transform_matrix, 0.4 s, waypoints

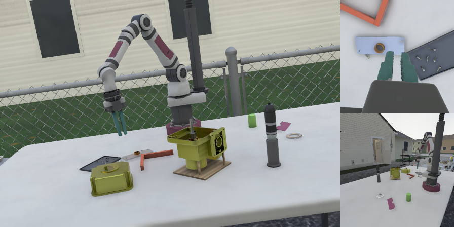R 290 -253 881, 0 8 -100, 37 -92 -8, 11. Camera 1689 -28 1258, -97 -2 -23, 2 99 -14
matrix: 0.928 0.373 -0.002 0.290 0.372 -0.925 0.085 -0.253 0.030 -0.079 -0.996 0.881; gripper: 0.011

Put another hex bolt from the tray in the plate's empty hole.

matrix: 0.628 0.778 0.019 0.264 0.774 -0.627 0.088 -0.316 0.080 -0.040 -0.996 0.832
